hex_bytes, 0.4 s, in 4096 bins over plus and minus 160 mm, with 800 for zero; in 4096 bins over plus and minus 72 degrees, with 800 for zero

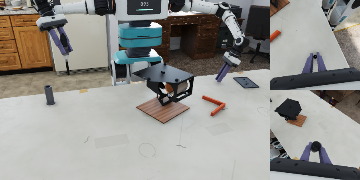R -320 347 1053, 44 84 -33, -60 0 -80, 30. L 527 631 1336, -39 92 -2, -7 -1 100, 16. Base. Camera 659, 0 47 88, 100 0 0

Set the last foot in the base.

800800800800800800FE3A346A262A8157FB7CEEA8800800800
